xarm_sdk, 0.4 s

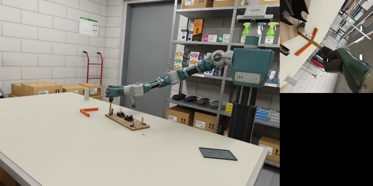R 466 -753 148, -18 -97 -13, 98 -17 -9, 0, tips 35 64 102, 20 39 66, 6 38 66, -10 35 60, -23 34 57. Base. Camera 1481 265 420, -79 -58 -18, -60 79 9
arm.set_servo_cartesian([466.3, -752.7, 147.8, -145.0, 80.9, 114.7])
arm.set_gripper_position(0)
arm.move_thumb(34.8, 64.5, 102.3)
arm.move_index(19.9, 38.7, 66.1)
arm.move_middle(5.6, 37.8, 66.2)
arm.move_ring(-9.9, 35.2, 59.9)
arm.move_little(-22.8, 34.0, 56.5)
base.move(0.0, 0.0, 0.0)

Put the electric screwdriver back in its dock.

arm.set_servo_cartesian([489.1, -744.3, 152.1, -98.7, 75.8, 160.1])
arm.move_thumb(34.4, 65.4, 101.7)
arm.move_index(20.3, 47.5, 57.9)
arm.move_middle(5.5, 45.0, 58.6)
arm.move_ring(-11.3, 45.3, 55.0)
arm.move_little(-21.8, 41.0, 49.5)
